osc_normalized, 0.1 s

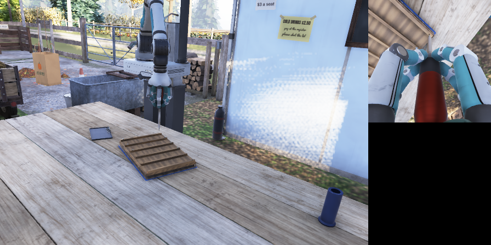R 363 423 943, -1 -1 -100, -87 50 1, 20, tips 0 -19 146, 18 -6 146, 10 14 146, -10 14 145, -17 -6 146. Base. Camera 1209 1268 1293, -73 -59 -34, -65 76 5

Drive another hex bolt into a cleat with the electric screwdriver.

[-0.003, 0.000, -0.002, 0.007, 0.003, 0.002, 0.93, 0.000, 0.000, 0.000, 0.000, 0.000, 0.000, 0.000, 0.000, 0.000, 0.000, 0.000, 0.000, -0.006, 0.006, 0.000, 0.000, 0.000, 0.000]
